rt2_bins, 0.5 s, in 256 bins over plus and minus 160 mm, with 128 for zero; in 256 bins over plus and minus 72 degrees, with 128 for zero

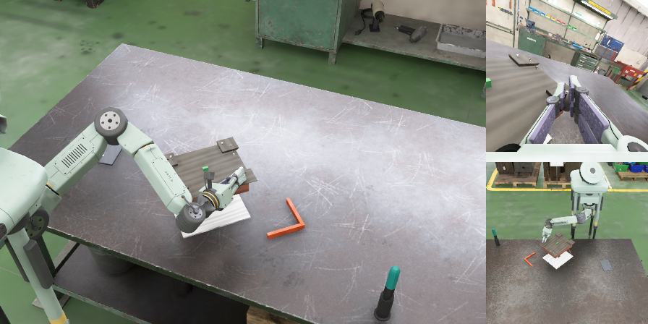R 658 -472 219, 97 -17 -14, -12 -93 34, 6. Base. Camera -465 -984 1448, 66 29 -69, 39 -92 -1

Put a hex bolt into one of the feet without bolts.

0 128 128 125 128 128 128 243 128 128 128
